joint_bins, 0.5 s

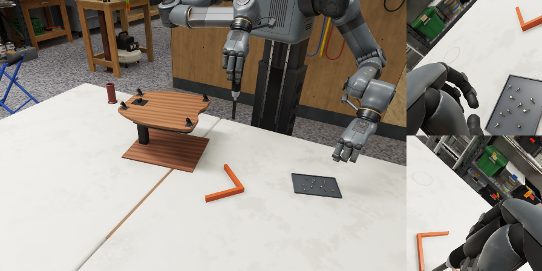R joints 67 30 -70 120 33 -89 79, 480 111 1087, 6 1 -100, 94 32 6, 19, tips 17 26 123, 25 63 124, 6 60 124, -14 43 57. L joints -33 32 16 123 42 -57 -8, 375 455 878, 1 1 -100, -100 5 -1, 0, tips 17 -34 107, 25 -58 109, 6 -44 75, -13 -40 67. Torso joints 741. Base. Camera 1202 561 1406, -66 -53 -54, -63 77 2

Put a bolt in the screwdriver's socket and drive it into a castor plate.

128 128 128 128 128 128 128 11 128 128 128 128 128 128 128 128 128 128 128 128 145 156 112 106 179 133 63 2 128 128 128 128 128 128 128 128 128 128 128 128 128 128 128 128
